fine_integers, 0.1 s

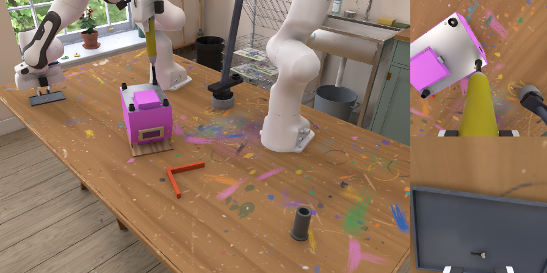R 561 -590 43, 0 0 -100, -99 11 0, 25. L 328 -48 404, -1 1 -100, -82 -57 0, 33. Camera 1031 974 735, -58 -61 -54, -73 69 0
56103,-59027,4272,-20967,23353,-26,2486,32816,-4843,40448,-27740,14596,230,3347

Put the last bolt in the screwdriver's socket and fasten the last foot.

56103,-59029,4279,-20969,23352,-28,2486,32815,-4843,40448,-27740,14597,227,0
